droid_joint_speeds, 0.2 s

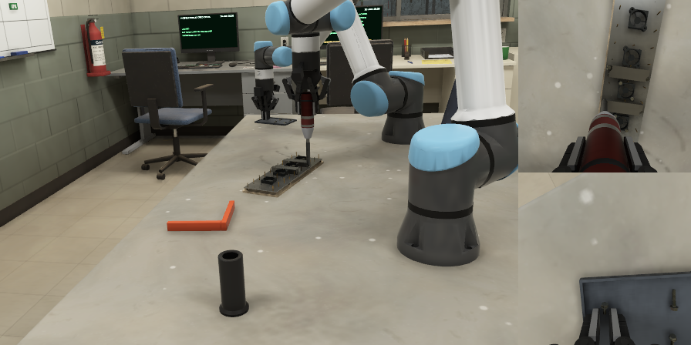R joints -43 31 101 131 89 -107, 599 -735 28, 1 1 -100, -90 44 0, 9. L joints 44 10 103 113 90 -56, 354 -48 192, 0 -1 -100, 98 -17 0, 36. Camera 209 1367 463, 19 -93 -31, -98 -18 -5

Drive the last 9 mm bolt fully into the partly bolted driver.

[0.00, 0.00, 0.00, 0.01, 0.00, 0.00, 0.94, 0.00, 0.00, 0.00, 0.00, 0.00, 0.00, 0.69]
